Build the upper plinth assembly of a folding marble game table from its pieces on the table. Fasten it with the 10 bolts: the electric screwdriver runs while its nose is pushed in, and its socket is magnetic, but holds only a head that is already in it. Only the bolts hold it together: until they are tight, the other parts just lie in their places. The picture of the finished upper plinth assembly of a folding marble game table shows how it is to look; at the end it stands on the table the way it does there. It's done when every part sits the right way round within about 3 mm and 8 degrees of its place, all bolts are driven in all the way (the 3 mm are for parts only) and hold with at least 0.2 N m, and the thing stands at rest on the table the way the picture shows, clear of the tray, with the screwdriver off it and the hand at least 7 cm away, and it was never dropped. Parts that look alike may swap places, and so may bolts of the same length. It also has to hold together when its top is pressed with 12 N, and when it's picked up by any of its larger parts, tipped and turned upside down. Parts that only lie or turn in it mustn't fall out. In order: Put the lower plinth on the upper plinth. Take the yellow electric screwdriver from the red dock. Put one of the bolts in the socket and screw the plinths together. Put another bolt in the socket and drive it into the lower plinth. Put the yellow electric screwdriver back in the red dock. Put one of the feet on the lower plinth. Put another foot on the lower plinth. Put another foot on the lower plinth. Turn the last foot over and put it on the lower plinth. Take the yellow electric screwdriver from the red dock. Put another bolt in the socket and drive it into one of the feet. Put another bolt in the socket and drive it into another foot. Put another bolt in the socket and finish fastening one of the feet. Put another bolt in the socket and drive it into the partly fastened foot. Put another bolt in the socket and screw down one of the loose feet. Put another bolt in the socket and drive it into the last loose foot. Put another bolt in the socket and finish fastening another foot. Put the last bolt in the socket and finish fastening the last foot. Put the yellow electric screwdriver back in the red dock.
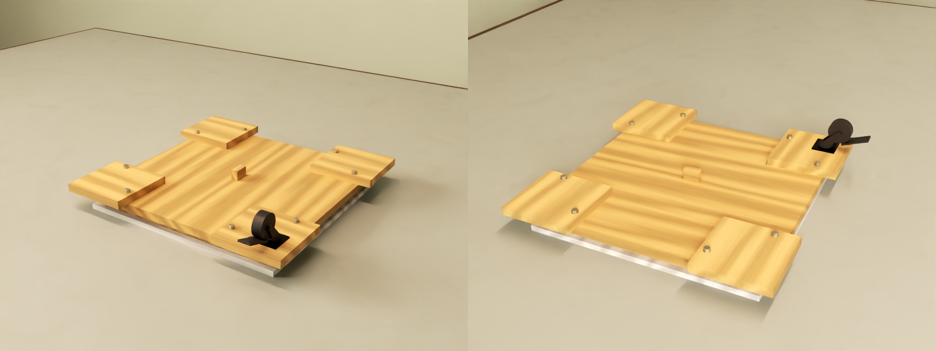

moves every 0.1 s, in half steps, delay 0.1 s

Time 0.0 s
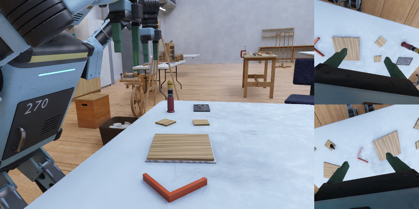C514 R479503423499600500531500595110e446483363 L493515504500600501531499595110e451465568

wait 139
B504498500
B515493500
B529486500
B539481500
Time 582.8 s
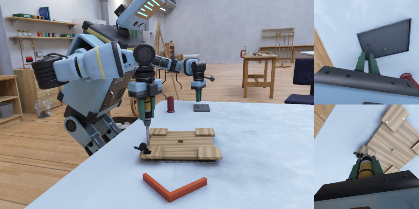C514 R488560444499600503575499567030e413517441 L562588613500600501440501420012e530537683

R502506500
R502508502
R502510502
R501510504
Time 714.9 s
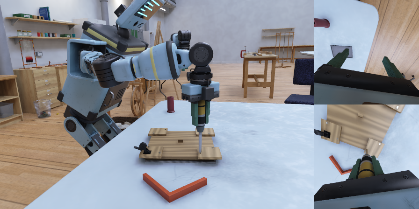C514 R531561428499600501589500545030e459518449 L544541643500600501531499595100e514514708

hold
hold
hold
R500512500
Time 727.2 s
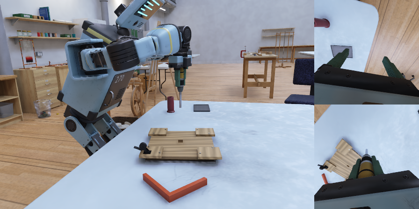C514 R523544511498600500564501577030e470506456 L544541643500600501531499595100e514514708

R488494609502484500500
R488494609500484500500
R488492609500484500500
R489494607502484500500e555484568
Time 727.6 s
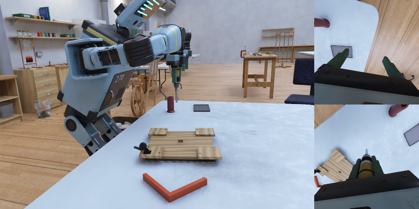C514 R521543535498600500554501584030e483504467 L544541643500600501531499595100e514514708

R491492608502486500500 Le500500500
R491492608500486500500e549486582
R490490610500484498500
R489500607502484500500
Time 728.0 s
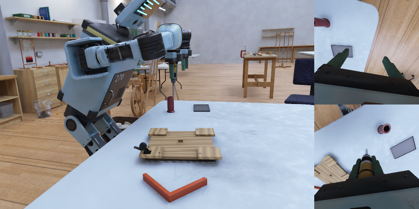C514 R519541558497600500544501590030e495500484 L544540643501600501531499595100e514513708

R491494608502484500500
R490492598500486500500
R489494579500488500500
R494496556502492500500
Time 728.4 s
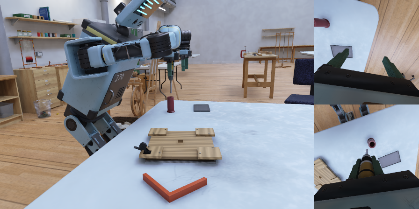C514 R517541580497600500534501594030e502499503 L544541643500600501531499595100e513513708

R499496534502496500500
R500498516
hold
hold
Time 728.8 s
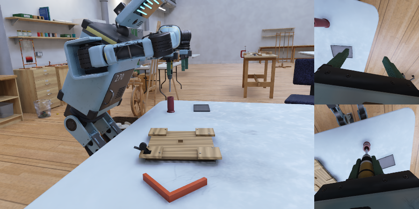C514 R516540586497600500532501595030e504499511 L544541643500600501531499595100e513513708

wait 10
R500500500
R502506500500498498500
R502514500
R502526498
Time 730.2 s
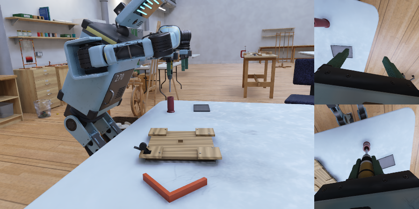C514 R516541586497600500531500595030e504499511 L544541643500600501531499595100e513513708

R502538498
R500550500498500500500
R498556500
R498562502
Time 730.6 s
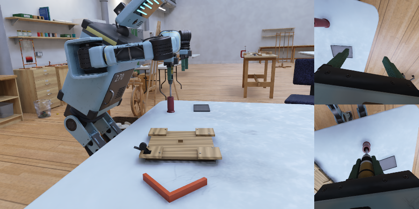C514 R517549586498600500531501595030e504503511 L544541643500600501531499595100e513513708

R498560500
R498552498
R500538498
R500524500
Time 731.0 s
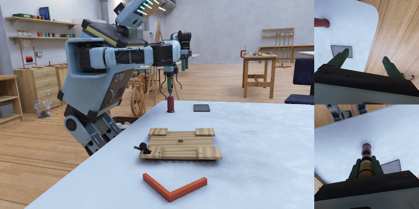C514 R516562586498600499531501595030e504510510 L544541643500600501531499595100e513513708

R500514500
hold
hold
hold
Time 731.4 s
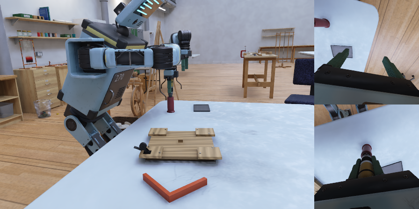C514 R516566586498600500531501595030e504512510 L544541643500600501531499595100e513513708

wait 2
R500500500
R500502500
R500504500
R502508500
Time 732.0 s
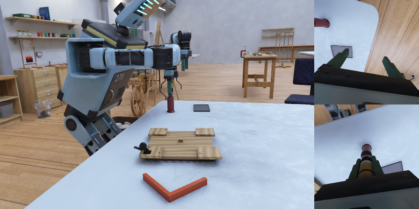C514 R516566586498600500531501595030e504512510 L544541643500600501531499595100e513513708

R502510500
R500510500
R500508500
R500496500
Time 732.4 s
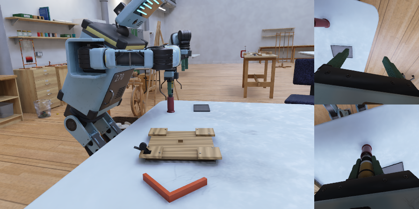C514 R516568586497600499531501595030e504514510 L544541643500600501531499595100e513513708

hold
hold
hold
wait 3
R500500500500500500530
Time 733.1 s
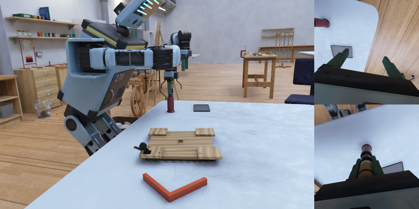C514 R516568586498600500531501595030e504513510 L544541643500600501531499595100e513513708

hold
hold
hold
R500498500
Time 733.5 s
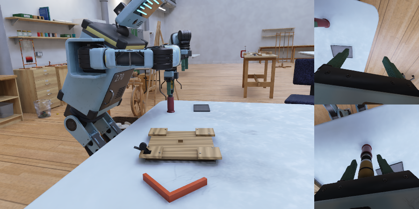C514 R516568586498600500531501595060e504513510 L544541643500600501531499595100e513513708

R500490500
R500478500
R500460500
R502442500
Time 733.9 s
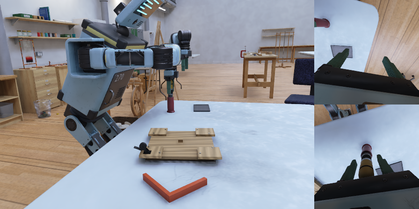C514 R516566586498600500531501595060e504512510 L544541643500600501531499595100e513513708

R500426500
R500416500
R500422500
R500434500
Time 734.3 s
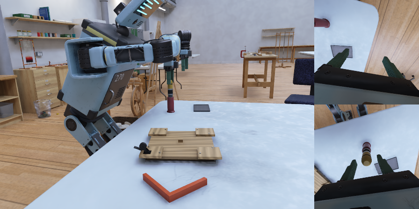C514 R517550586498600500531501595060e504504511 L544541643500600501531499595100e513513708

R498452500500500500500
R500468500
R500486500
hold
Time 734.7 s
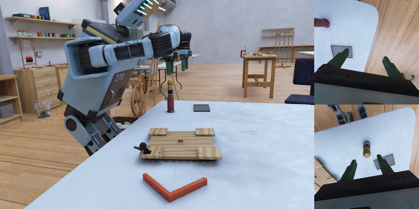C514 R516539586498600500531501595060e504498511 L544541643500600501531499595100e513513708

hold
hold
hold
hold
